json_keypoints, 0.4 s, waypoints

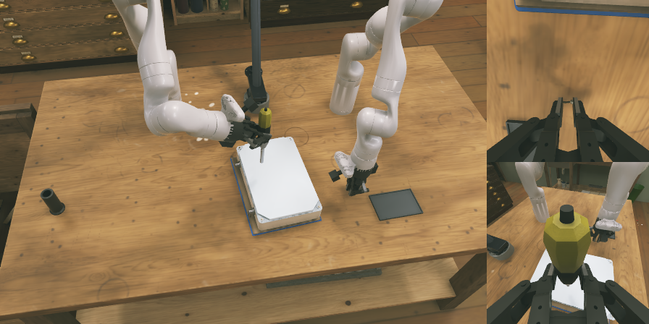R 402 -60 290, -29 76 -58, 94 35 -1, 32. L 465 238 41, 0 -1 -100, -99 -14 0, 15. Camera 1148 -214 1131, -61 8 -79, 14 99 0
{"right": {"points": [436.3, -151.8, 359.5, 377.5, -69.3, 290.0, 426.6, -51.3, 289.5]}, "left": {"points": [465.1, 238.6, 160.7, 447.6, 235.5, 40.7, 482.5, 240.4, 40.7]}}

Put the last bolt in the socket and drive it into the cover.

{"right": {"points": [436.5, -152.1, 360.2, 392.8, -64.0, 290.7, 411.7, -57.1, 290.5]}, "left": {"points": [485.1, 284.9, 161.8, 472.5, 276.3, 41.8, 497.8, 293.5, 41.9]}}
